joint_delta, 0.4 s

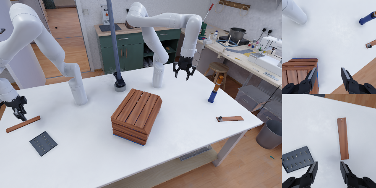R joints -18 32 63 120 -37 51 23, 220 -643 130, -1 0 -100, -98 -18 1, 55. L joints 70 38 112 107 -34 89 -89, 379 319 301, 0 0 -100, 69 73 0, 59. Camera 1016 -216 807, -71 29 -64, 36 93 3

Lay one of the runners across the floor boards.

R355510446506484467685498 L501500501500500500500500
